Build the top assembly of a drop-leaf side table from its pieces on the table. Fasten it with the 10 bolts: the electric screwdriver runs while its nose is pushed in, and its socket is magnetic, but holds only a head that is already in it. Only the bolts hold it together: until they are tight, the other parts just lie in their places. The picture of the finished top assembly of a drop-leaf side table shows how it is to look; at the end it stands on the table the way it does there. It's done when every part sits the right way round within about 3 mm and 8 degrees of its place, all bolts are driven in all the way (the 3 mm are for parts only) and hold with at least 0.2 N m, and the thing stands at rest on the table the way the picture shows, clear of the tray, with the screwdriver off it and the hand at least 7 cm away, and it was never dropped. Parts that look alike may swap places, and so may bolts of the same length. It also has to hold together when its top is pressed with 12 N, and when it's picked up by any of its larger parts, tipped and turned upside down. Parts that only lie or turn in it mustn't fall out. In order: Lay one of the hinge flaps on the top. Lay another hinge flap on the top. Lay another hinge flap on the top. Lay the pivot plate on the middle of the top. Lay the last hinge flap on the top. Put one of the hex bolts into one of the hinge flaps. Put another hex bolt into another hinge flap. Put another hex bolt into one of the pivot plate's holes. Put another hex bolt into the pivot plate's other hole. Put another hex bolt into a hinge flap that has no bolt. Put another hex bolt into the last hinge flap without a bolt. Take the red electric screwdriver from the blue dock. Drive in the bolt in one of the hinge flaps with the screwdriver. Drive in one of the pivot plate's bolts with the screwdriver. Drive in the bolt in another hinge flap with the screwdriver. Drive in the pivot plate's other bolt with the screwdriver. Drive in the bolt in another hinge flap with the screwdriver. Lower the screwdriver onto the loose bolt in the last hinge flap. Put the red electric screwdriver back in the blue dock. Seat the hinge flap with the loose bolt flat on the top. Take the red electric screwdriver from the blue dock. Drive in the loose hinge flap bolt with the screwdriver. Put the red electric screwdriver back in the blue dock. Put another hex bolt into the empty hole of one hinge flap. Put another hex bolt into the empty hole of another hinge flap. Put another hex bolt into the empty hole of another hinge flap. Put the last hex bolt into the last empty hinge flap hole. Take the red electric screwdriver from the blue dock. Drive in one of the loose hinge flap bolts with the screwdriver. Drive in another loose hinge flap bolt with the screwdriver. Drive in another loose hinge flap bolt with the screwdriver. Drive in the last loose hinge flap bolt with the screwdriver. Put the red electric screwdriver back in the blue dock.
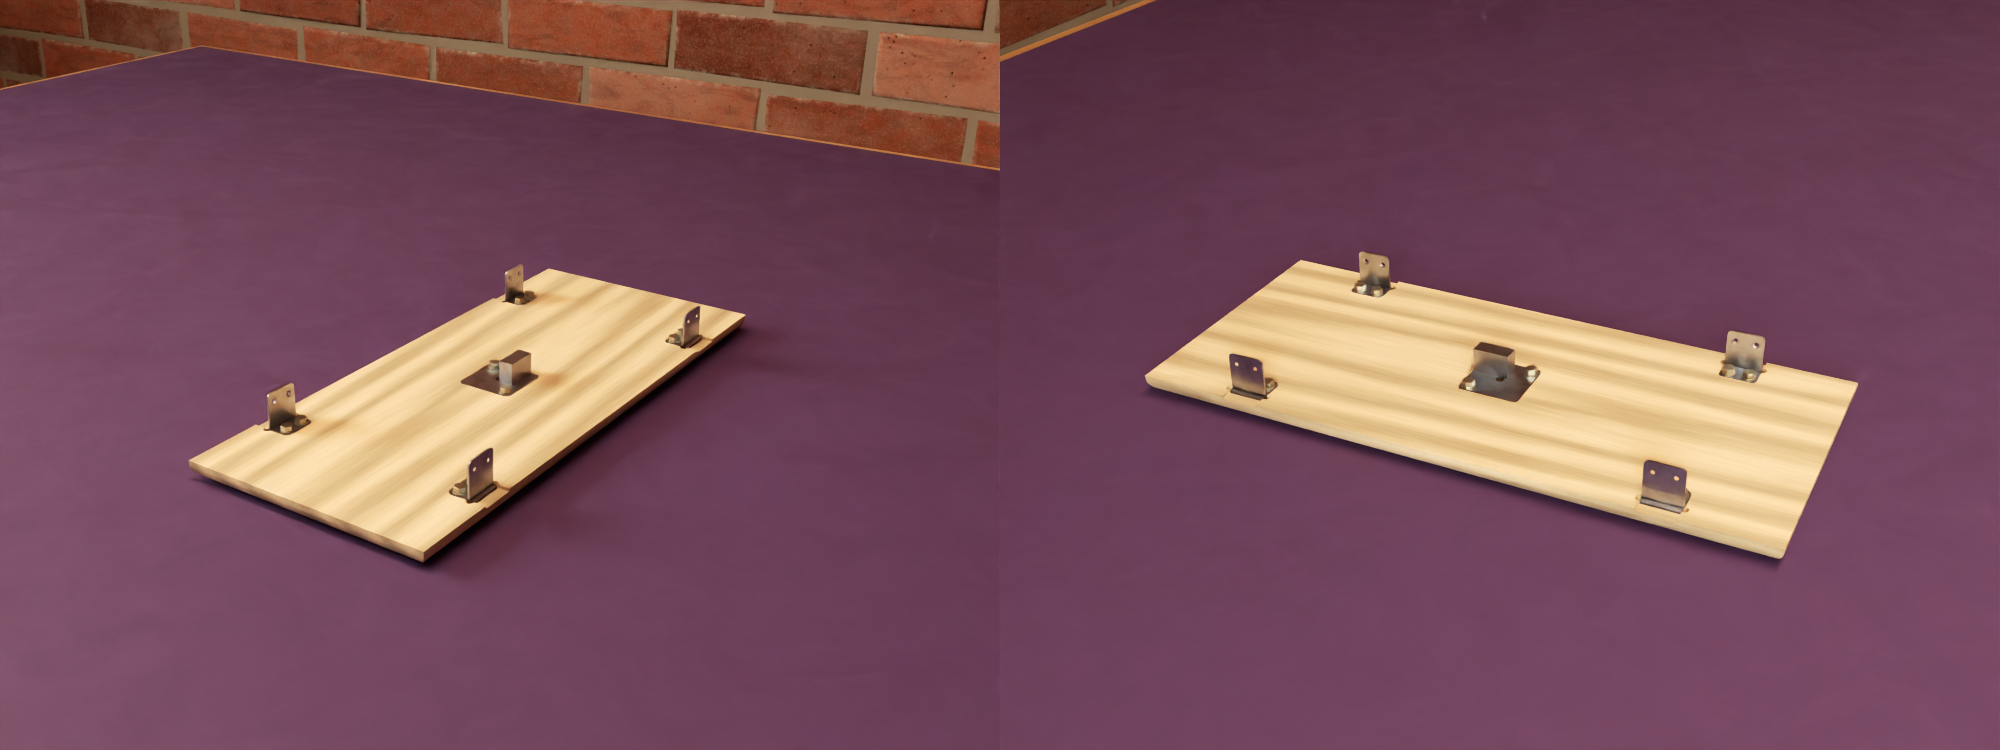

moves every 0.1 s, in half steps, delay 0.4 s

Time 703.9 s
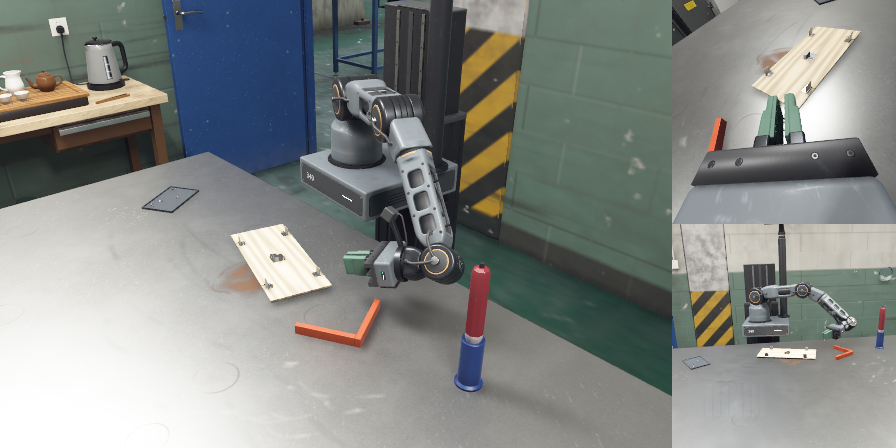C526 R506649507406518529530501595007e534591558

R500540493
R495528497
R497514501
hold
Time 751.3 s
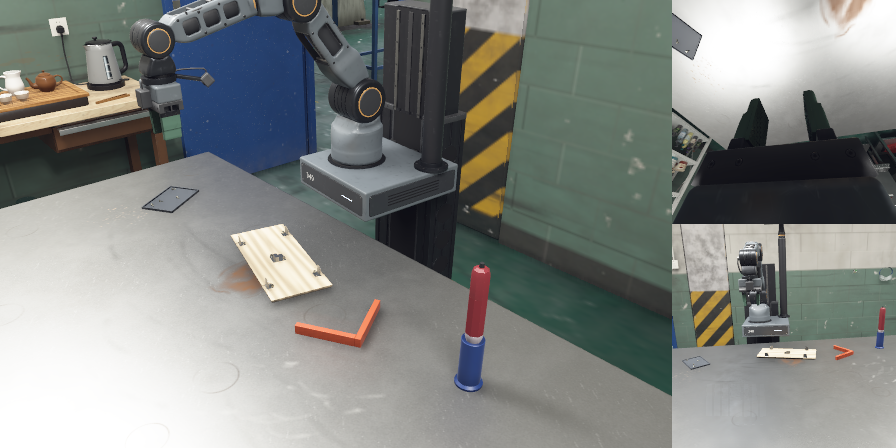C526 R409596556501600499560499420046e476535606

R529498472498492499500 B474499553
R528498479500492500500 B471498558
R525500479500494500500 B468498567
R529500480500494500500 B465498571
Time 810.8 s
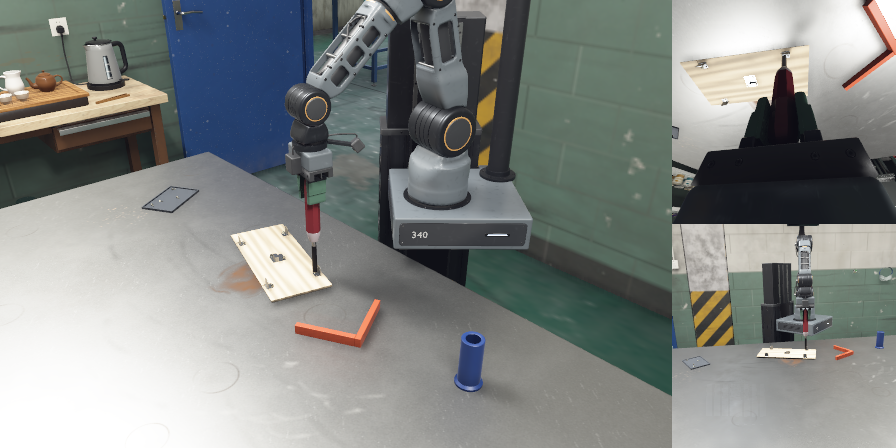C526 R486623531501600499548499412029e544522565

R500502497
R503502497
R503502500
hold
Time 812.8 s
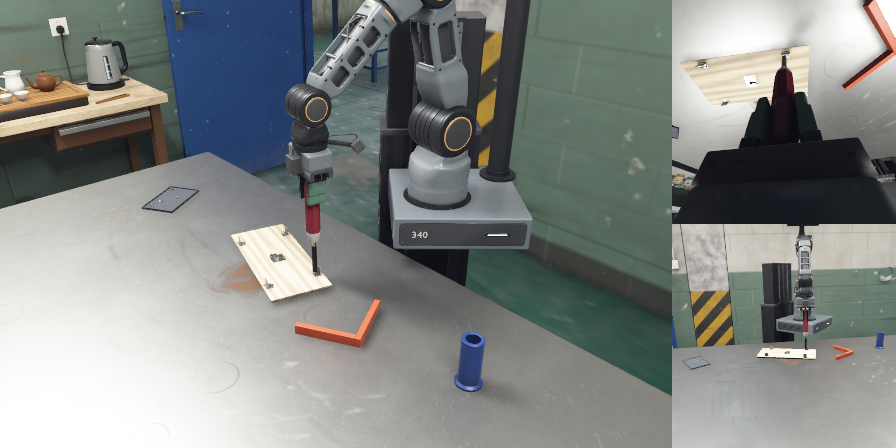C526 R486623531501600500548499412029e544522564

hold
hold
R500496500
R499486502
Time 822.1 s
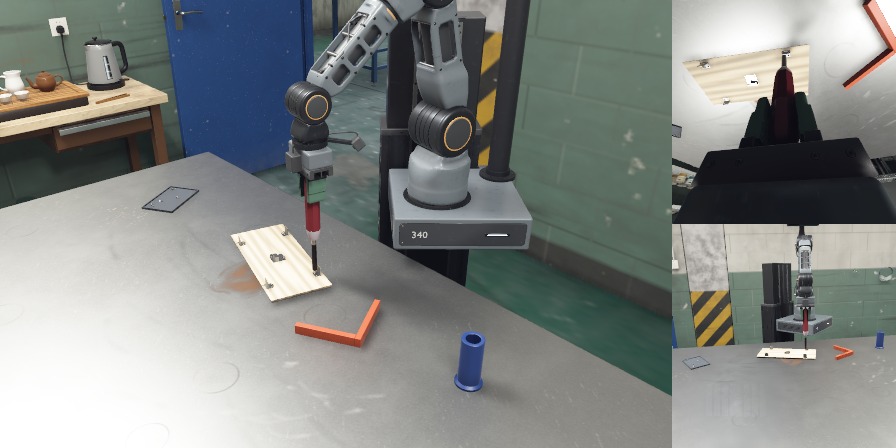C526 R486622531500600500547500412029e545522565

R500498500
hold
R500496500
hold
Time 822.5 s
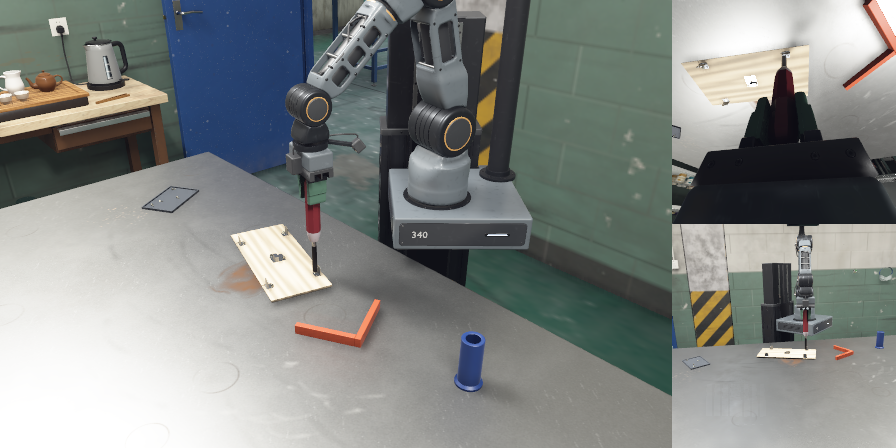C526 R486623531500600500547500412029e544522564

R500496500
hold
hold
hold
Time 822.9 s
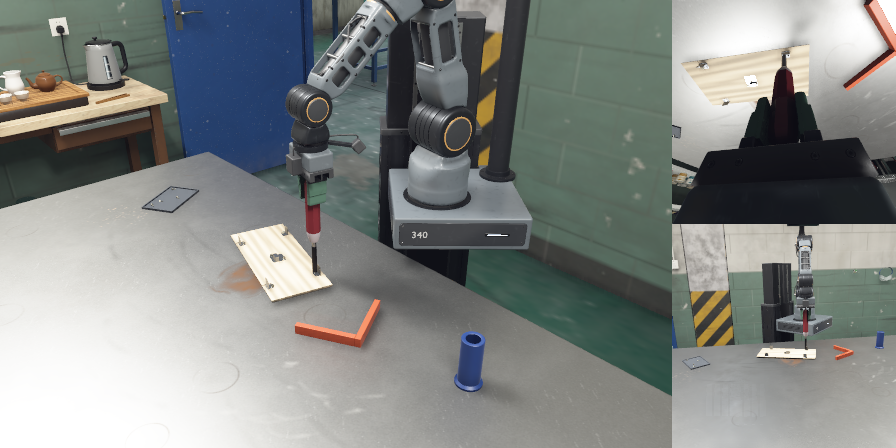C526 R486623531500600500547500412029e544522564

hold
hold
hold
hold
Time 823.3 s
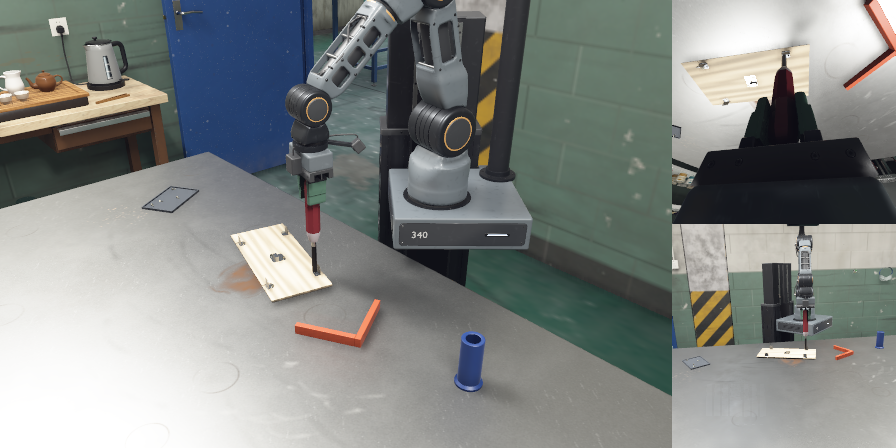C526 R486623531500600500547500412029e544522564

hold
hold
R499496502
hold
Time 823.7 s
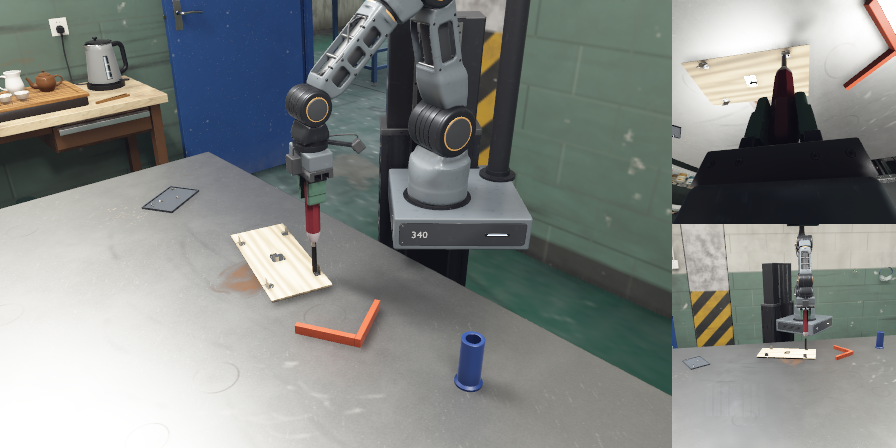C526 R486623531500600500547500412029e544522564

R499496502
R500498503
hold
R497498503
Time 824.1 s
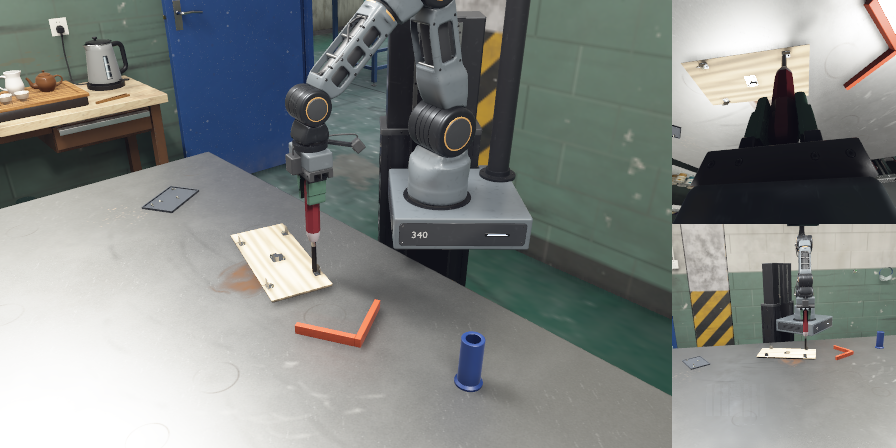C526 R486623531500600500547500412029e544522564

R495498503
R494498500
hold
R498496496
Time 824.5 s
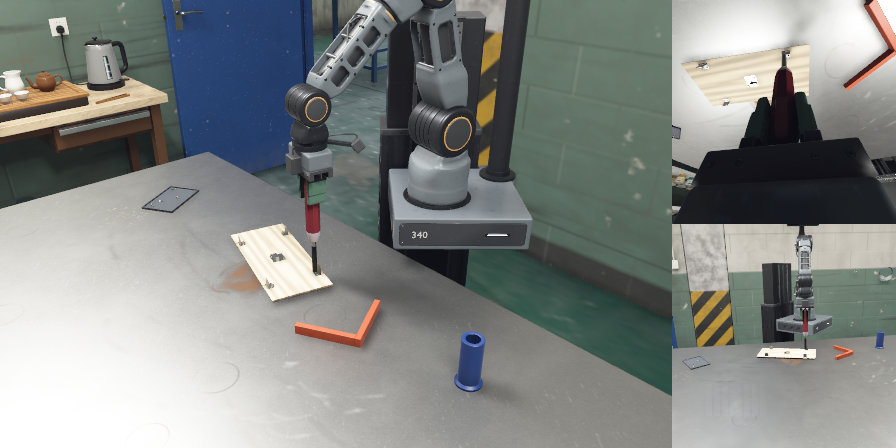C526 R486623531501600500547499412029e544522565

R501496496
R503498497
R506498500
R507496501
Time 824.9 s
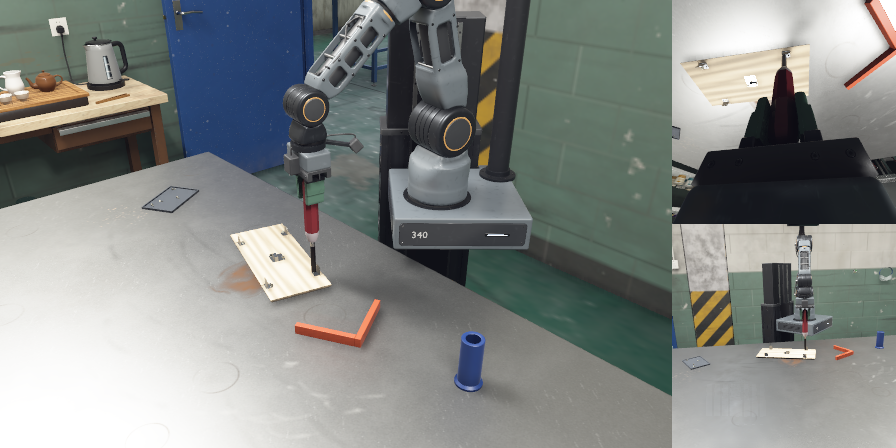C526 R485623531501600500547500412029e543522564

R505496504
R500496503
R496496502
R496496499
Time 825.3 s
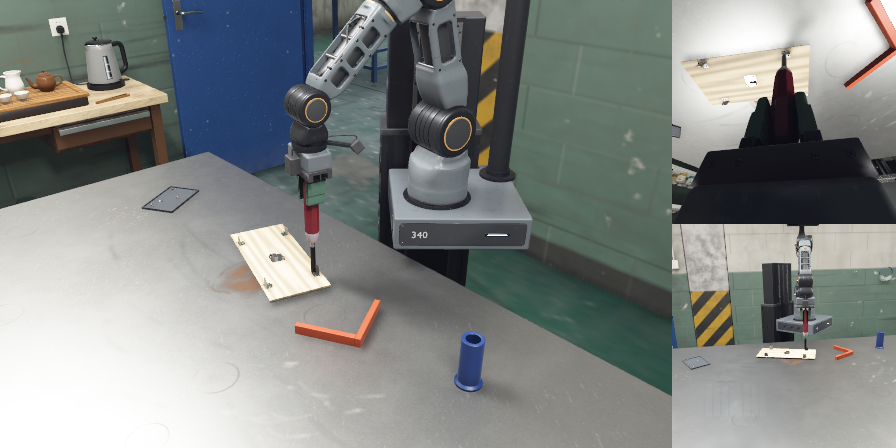C526 R486623531500600500547500412029e544522564

hold
R500496500
hold
R502498501
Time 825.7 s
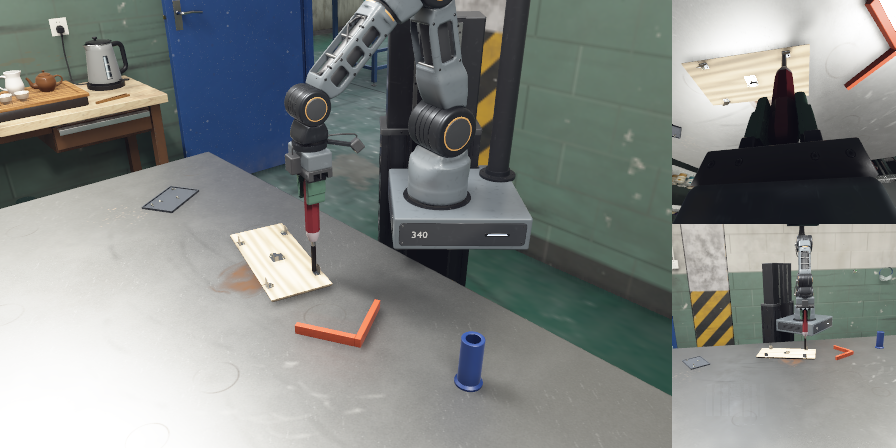C526 R485623531501600500547500412029e544522564

R502500501
hold
hold
hold
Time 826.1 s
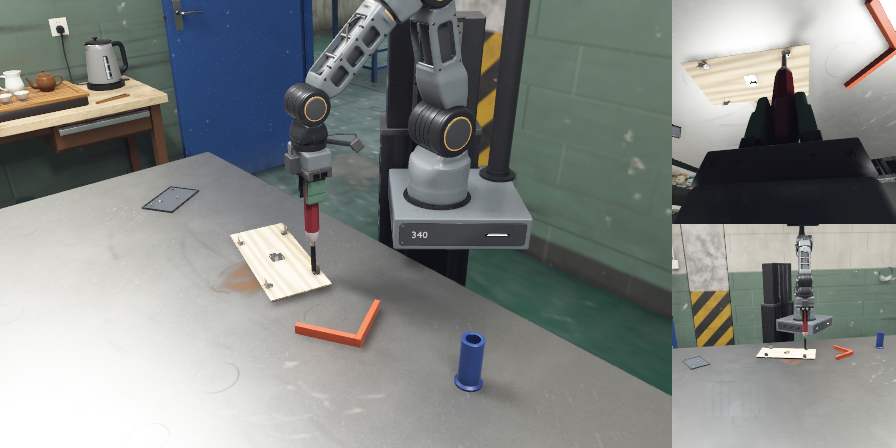C526 R485623531500600500547500412029e544522564

hold
hold
hold
hold
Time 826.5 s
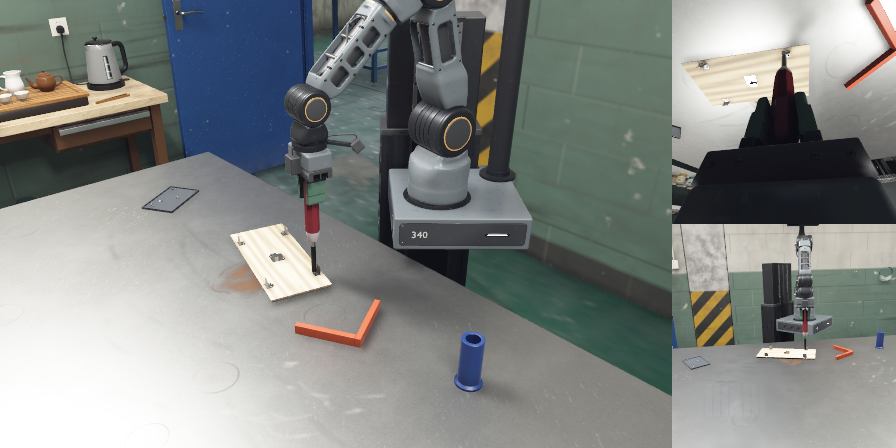C526 R485623531500600500547500412029e544522564

hold
hold
hold
hold
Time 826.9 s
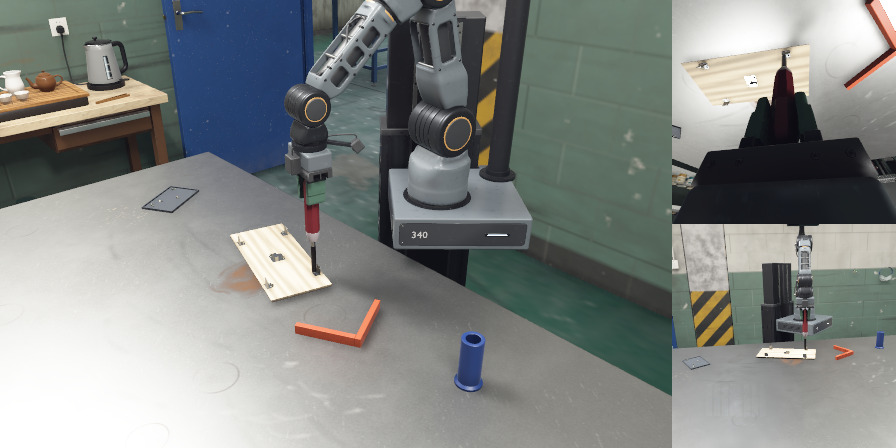C526 R485623531500600500547500412029e544522564

R501496498
R503494500
hold
R503496503
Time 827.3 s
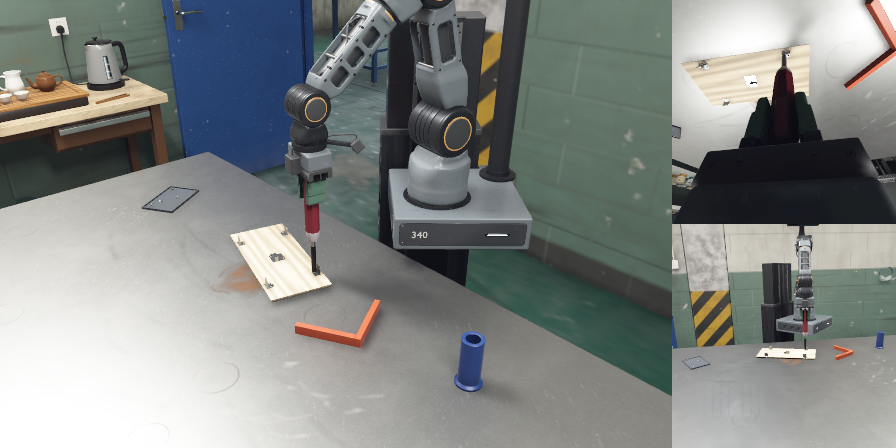C526 R485623531500600500547500412029e544522564

R500498503
R497498500
R497496497
R498496496
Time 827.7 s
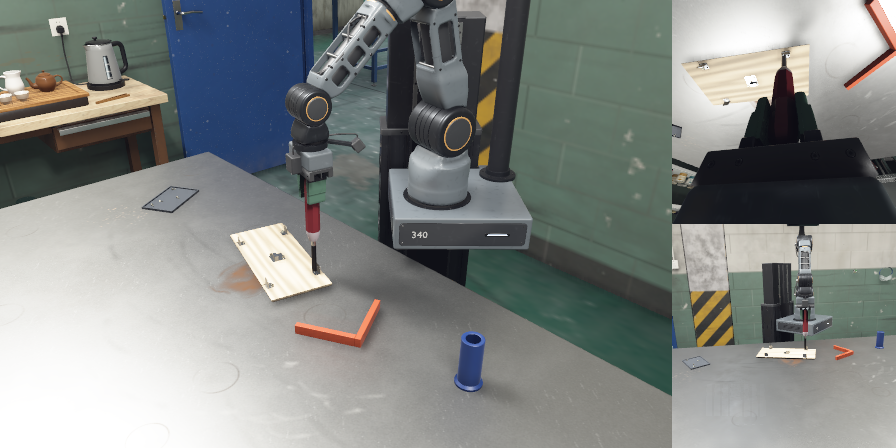C526 R486623531500600500547500412029e545522565

R501498496
hold
R504498498
hold
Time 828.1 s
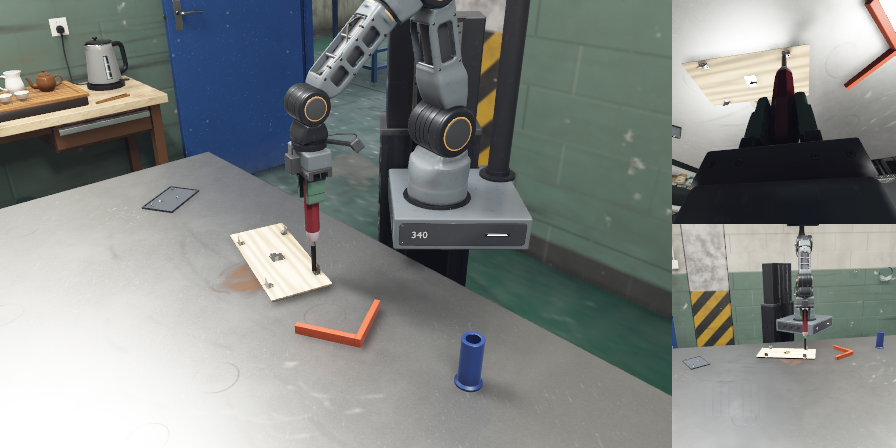C526 R485623531500600500547500412029e544522564

hold
R500496503
hold
R500498503
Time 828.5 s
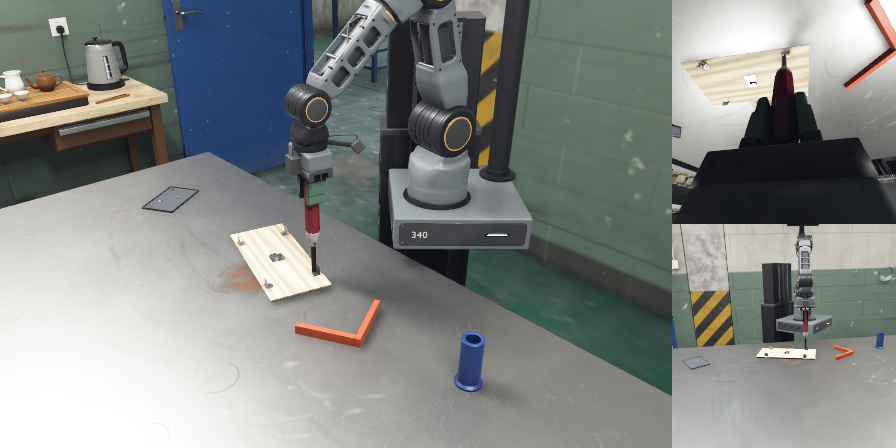C526 R486623531500600501547501412029e544522564

R500498500
R500496497
hold
hold
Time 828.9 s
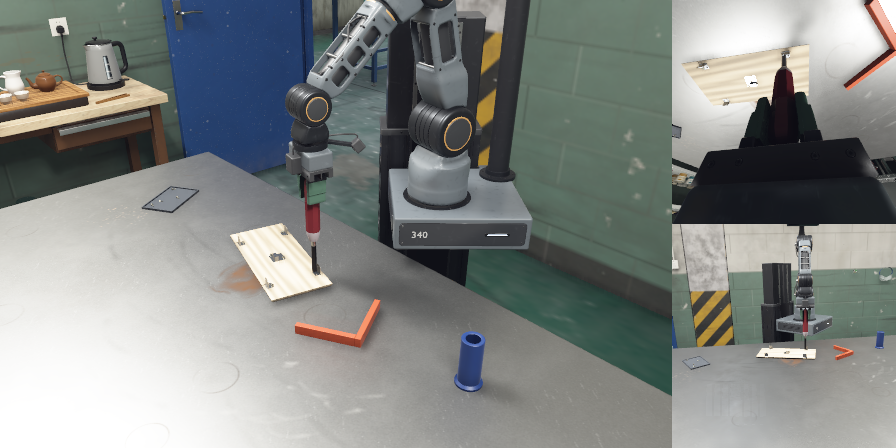C526 R486623531500600500547500412029e544522565

R500498500
hold
R502500501
hold
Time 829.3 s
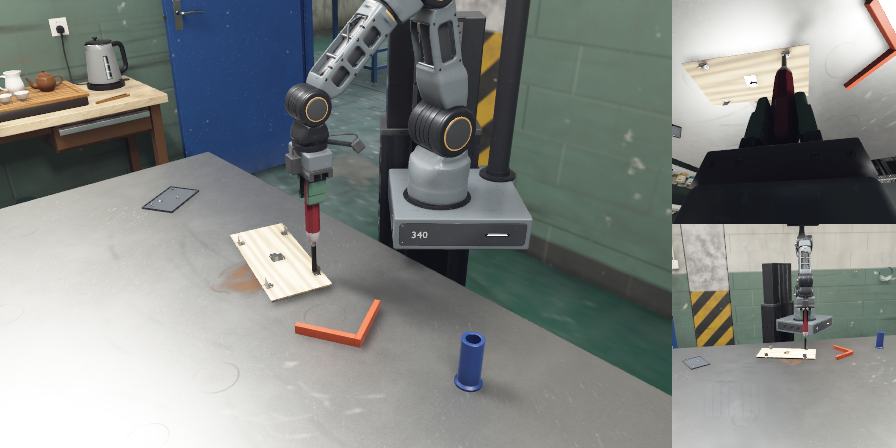C526 R486623531500600501547500412029e544522564

hold
hold
hold
hold
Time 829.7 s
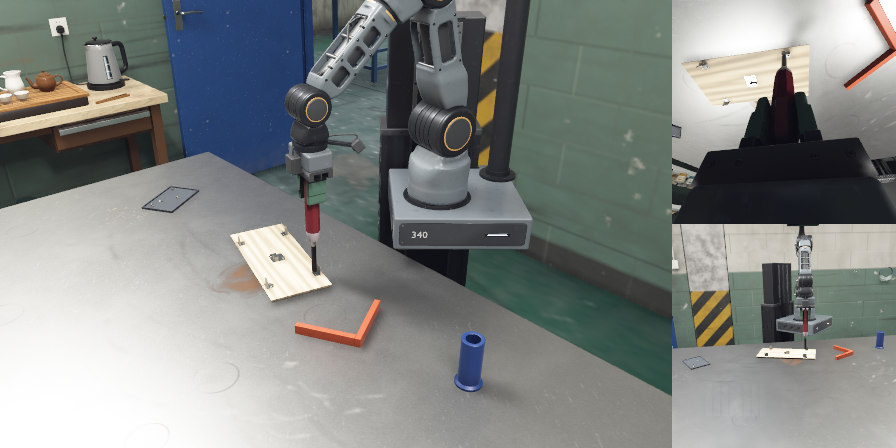C526 R486623531500600500547500412029e544522564

hold
hold
hold
hold
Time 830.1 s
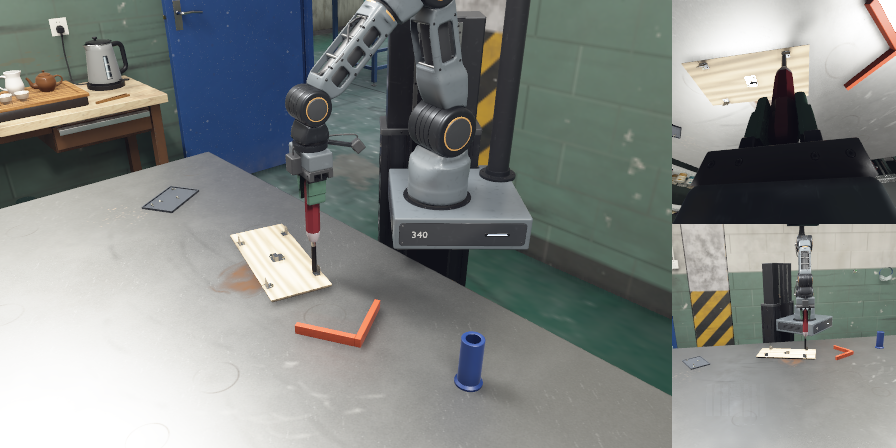C526 R486623531500600500547500412029e544522564

hold
hold
hold
hold
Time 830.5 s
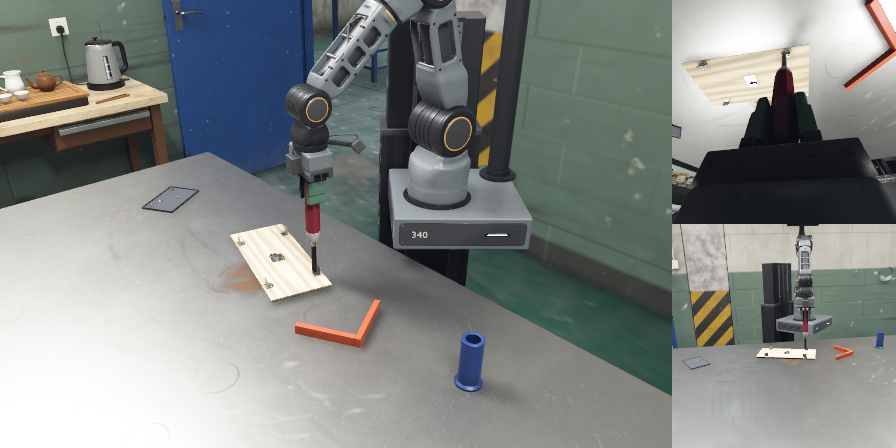C526 R486623531500600500547500412029e544522564

R498498499
R497496500
R494496500
hold
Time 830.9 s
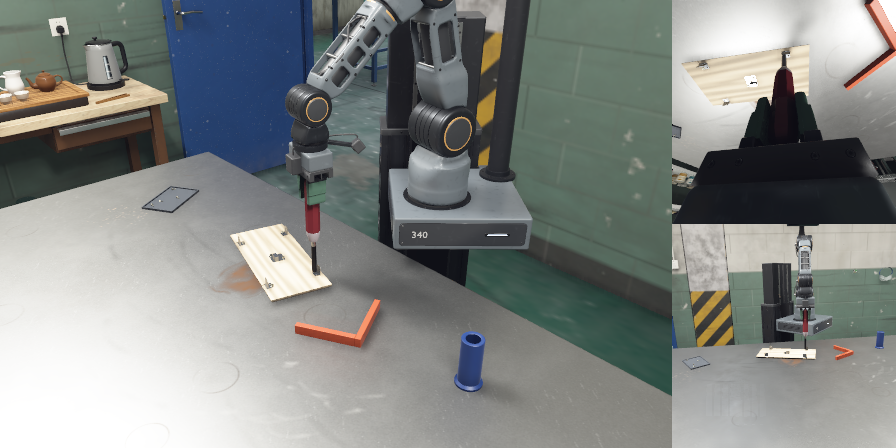C526 R486623531500600500547500412029e544522564

R497496500
hold
R500498500
R500500500500500503500
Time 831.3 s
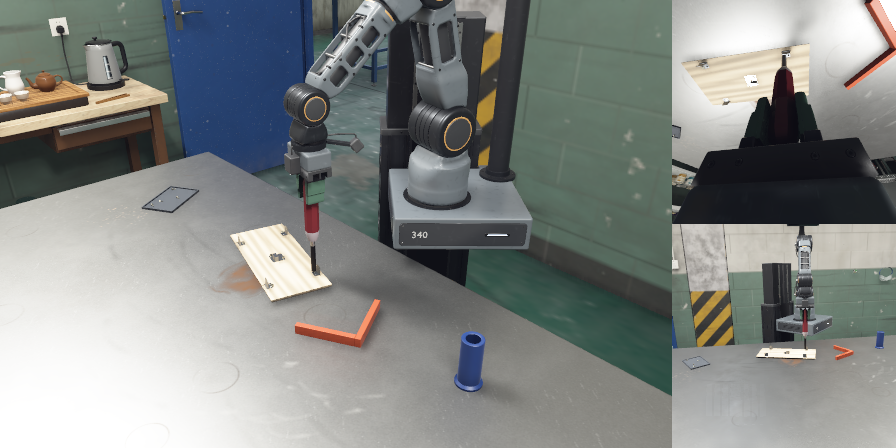C526 R485623531501600500547500412029e544522564

R500500500
R501500498
hold
R502498501
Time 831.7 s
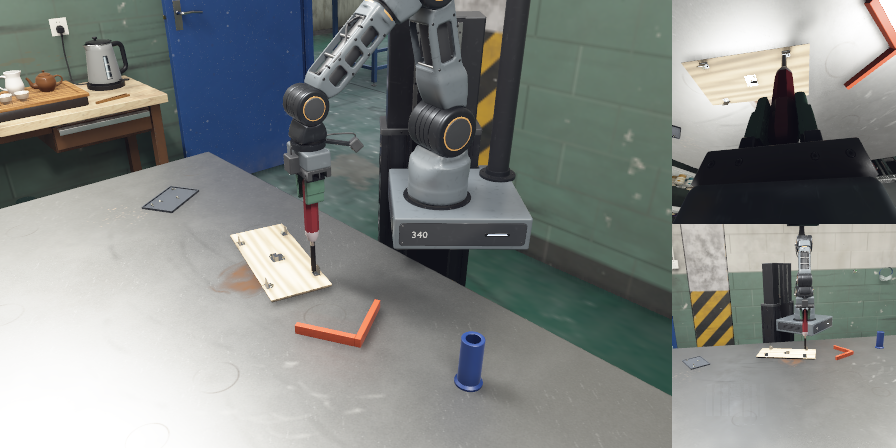C526 R485623531501600500547500412029e544522564

R500498503
R500498503
R499498502
hold
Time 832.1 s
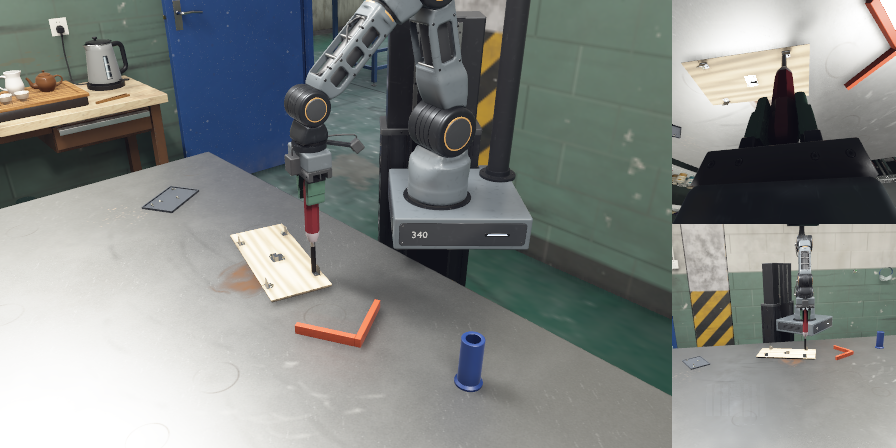C526 R485623531500600500547500412029e544522564

R497498500
hold
R498498499
R501500498
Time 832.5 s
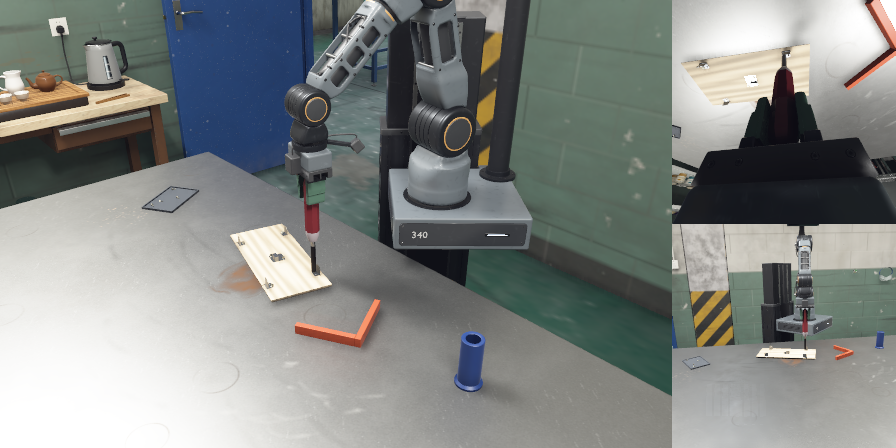C526 R485623531500600500547500412029e544522564

R500502500
R500502500
hold
hold
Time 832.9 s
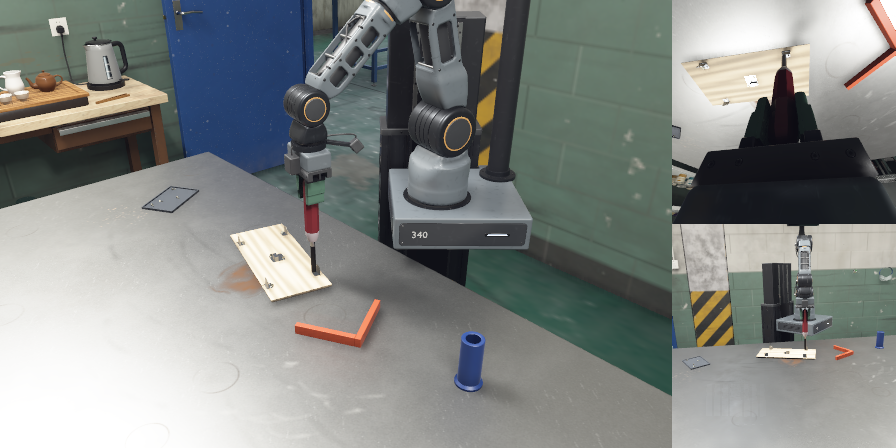C526 R485623531500600500547500412029e544522564

hold
hold
hold
hold
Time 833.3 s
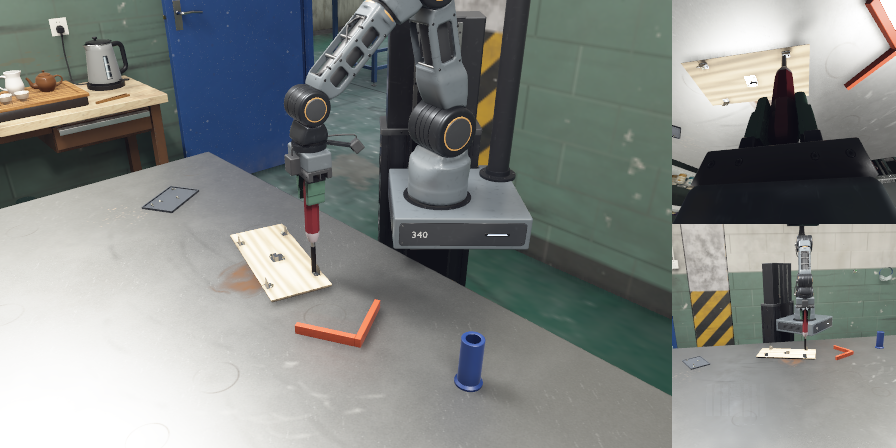C526 R485623531500600500547500412029e544522564

hold
hold
hold
hold
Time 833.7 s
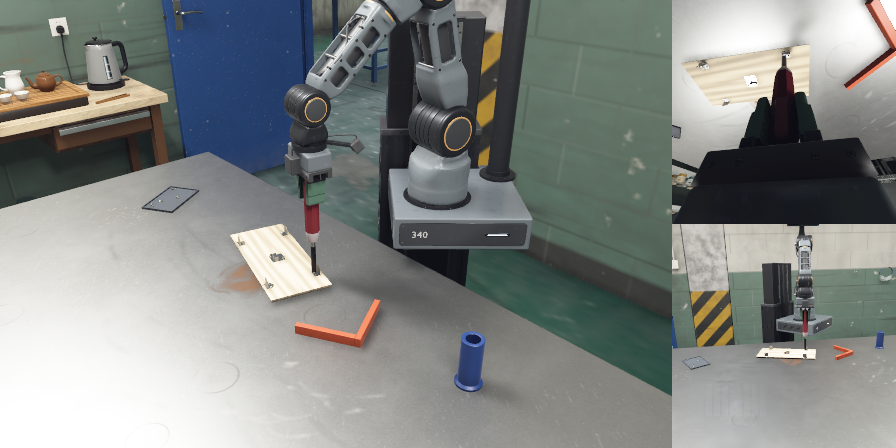C526 R485623531500600500547500412029e544522564

hold
hold
hold
hold
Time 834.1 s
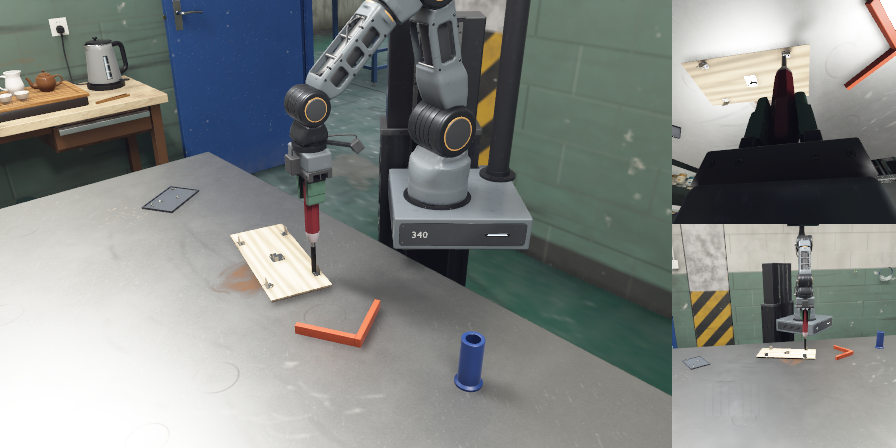C526 R485623531500600500547500412029e544522564

hold
R499504502
R499506502
R499508502
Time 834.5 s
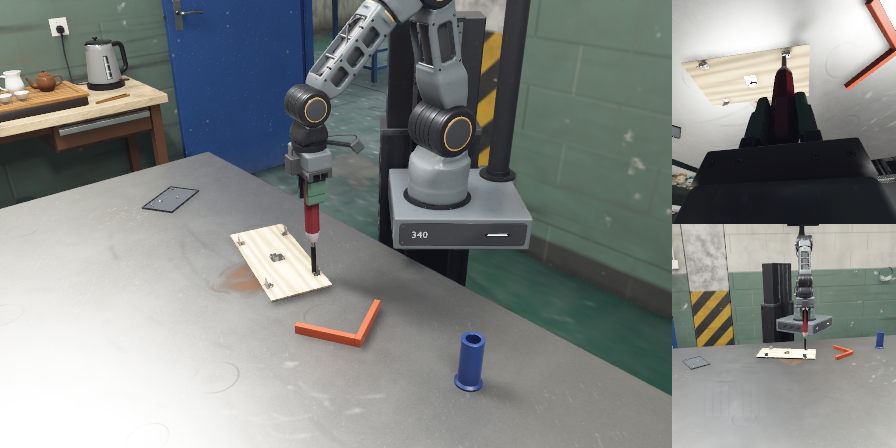C526 R485623531500600500547500412029e544522564

R500508500
R500510500
R500512500
R500512500
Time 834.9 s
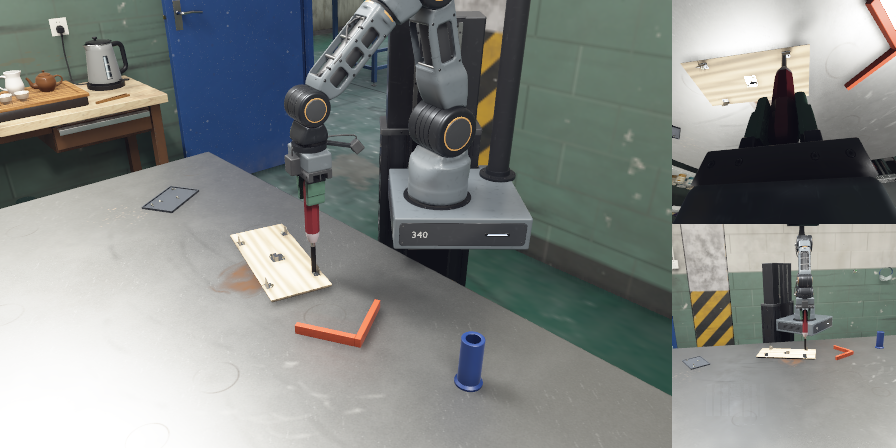C526 R485624531500600500547500412029e543522564

R500516500
R499518502
hold
R499520502
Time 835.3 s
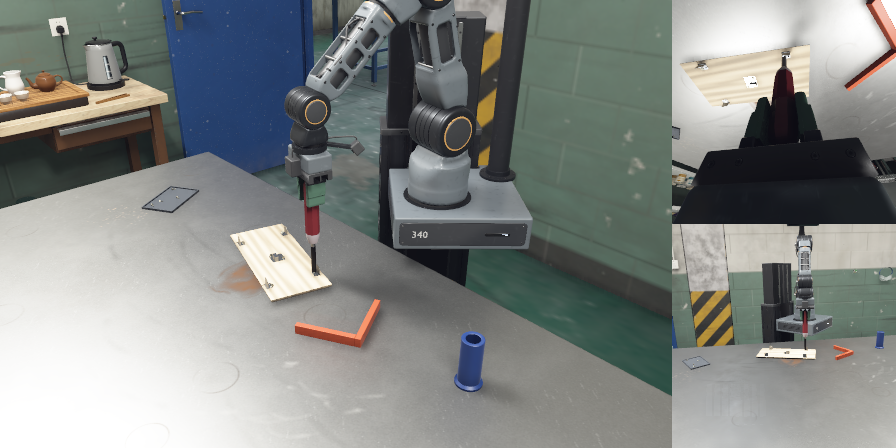C526 R485625531500600500547500412029e543522564

hold
hold
hold
hold
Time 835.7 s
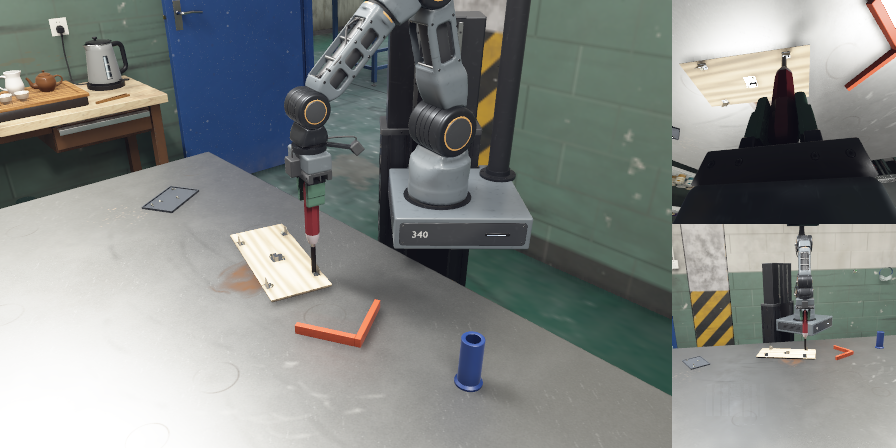C526 R485625531500600500547500412029e543523564

hold
hold
hold
R502518501
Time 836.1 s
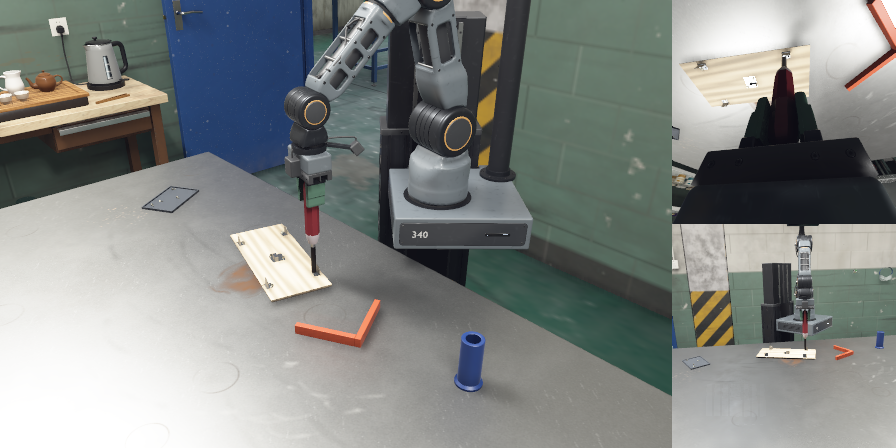C526 R485625531501600500547500412029e543523564

hold
hold
R500518500
hold
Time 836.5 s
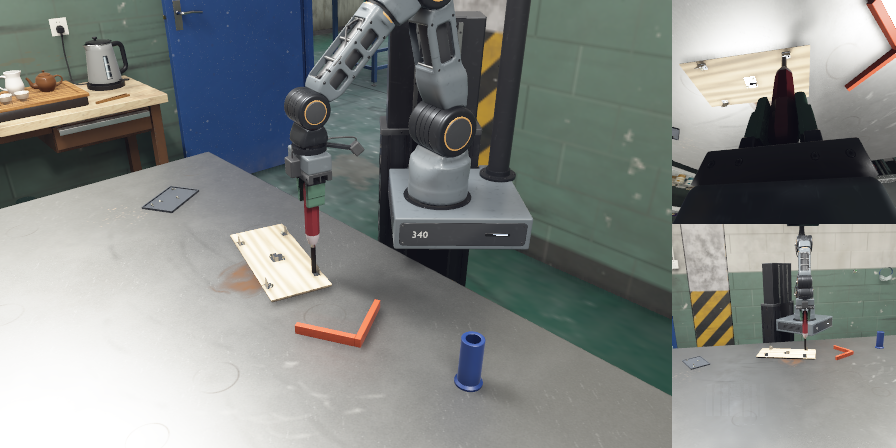C526 R485625531500600500547500412029e543523564

R499518502
hold
hold
hold
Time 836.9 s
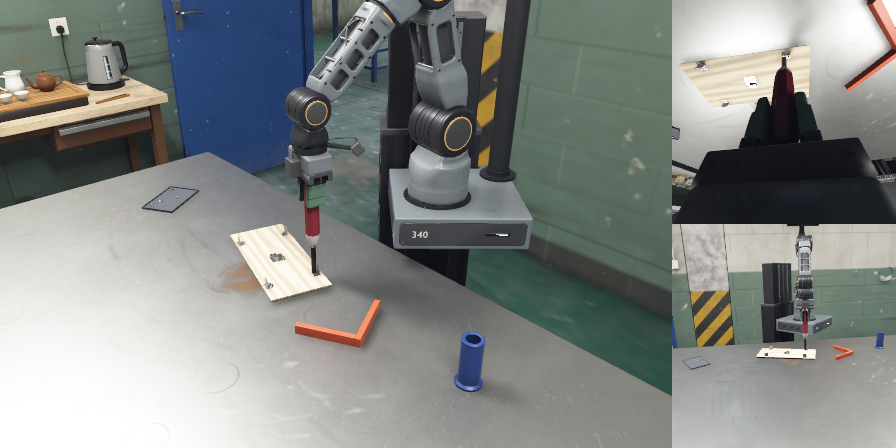C526 R485625531500600500547500412029e543523564

R499520502
hold
hold
hold
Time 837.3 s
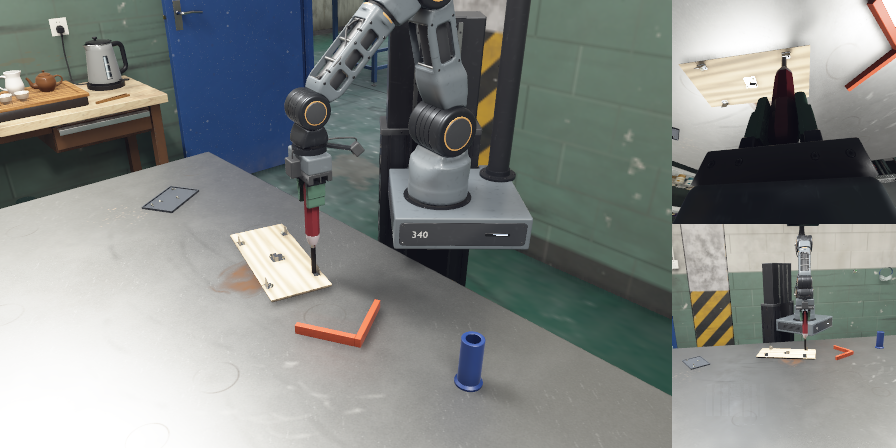C526 R485625531500600500547500412029e543523564

hold
hold
hold
hold
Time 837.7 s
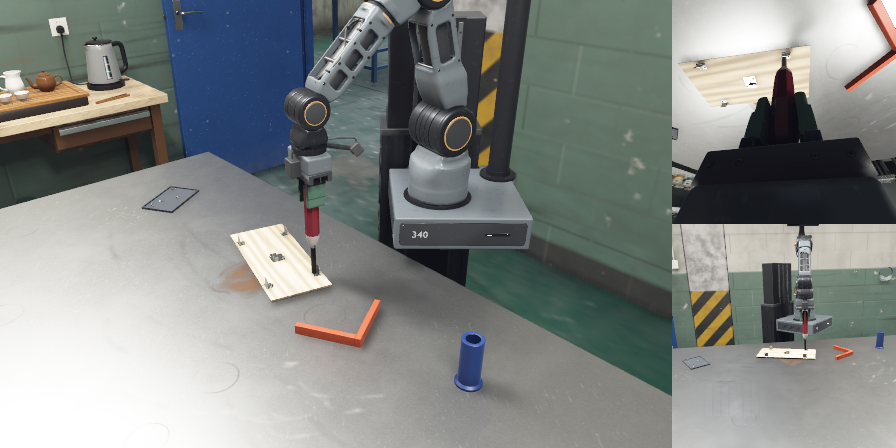C526 R485625531501600500548500412029e542523564

hold
hold
hold
hold
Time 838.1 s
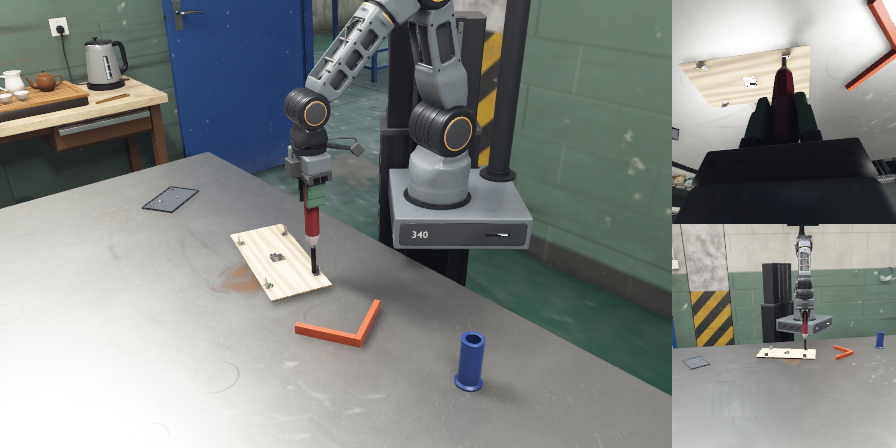C526 R485625531500600500547500412029e542523564

hold
hold
hold
hold
hold
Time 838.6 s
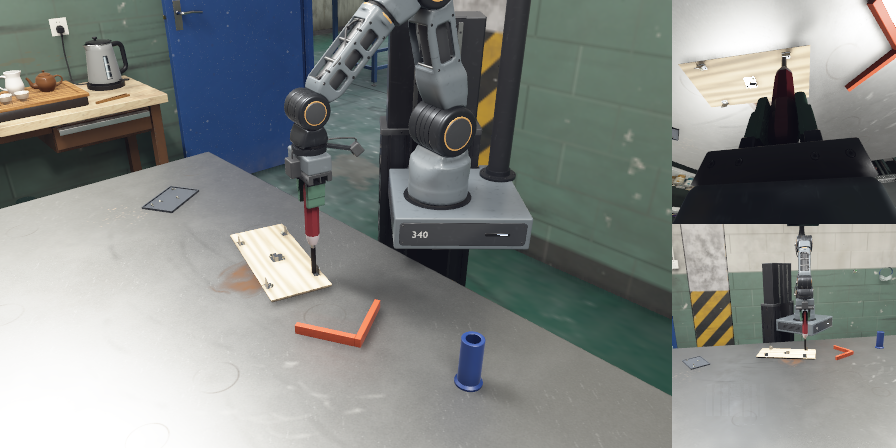C526 R485625531500600500547500412029e542523564

hold
R502518501
R500514500
R500510500
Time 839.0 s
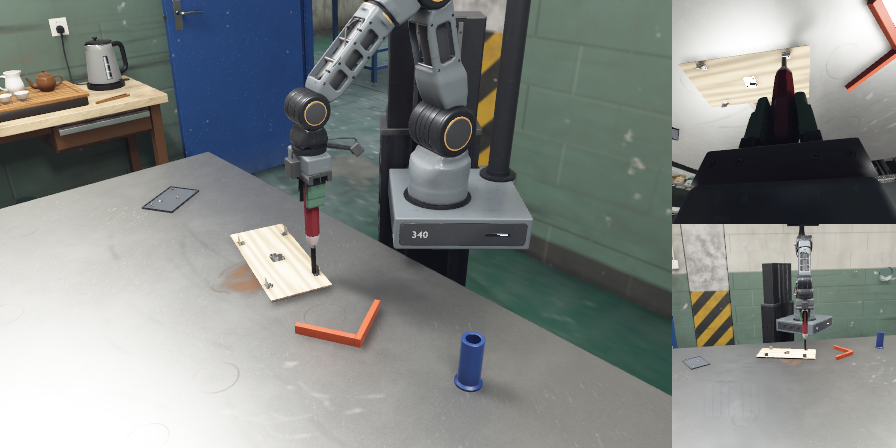C526 R485625531500600500547500412029e542523564

R500504500
R500498500
R500496500
R499498502
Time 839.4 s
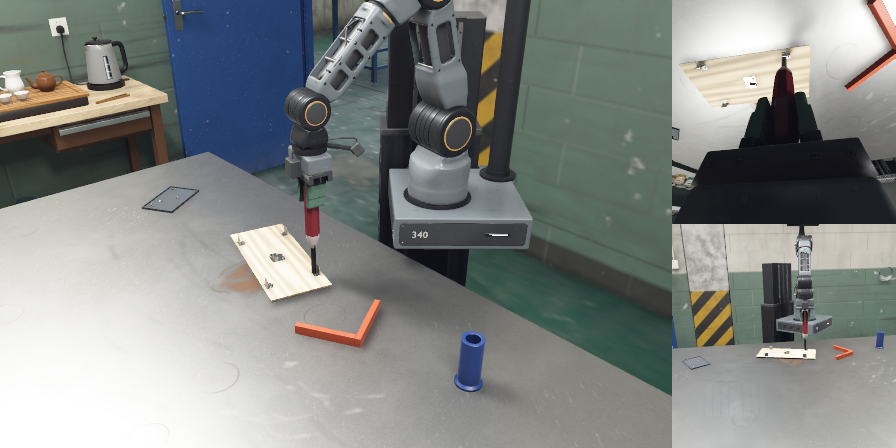C526 R485625531500600500547500412029e543523564

R495500503500500497500
R488500505500500494500
R479500506498500490500
R474502509496500486500
